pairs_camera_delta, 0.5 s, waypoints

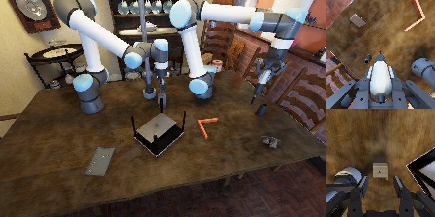R -11 -136 969, 0 75 66, 15 65 -75, 58. L 543 -174 779, -1 77 64, -90 -29 34, 32. Camera 1446, 0 -76 -66

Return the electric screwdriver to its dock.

L: position x=+54 y=-11 z=+6 rotation rx=+0.5 ry=-25.7 rz=-21.8 grip=-10
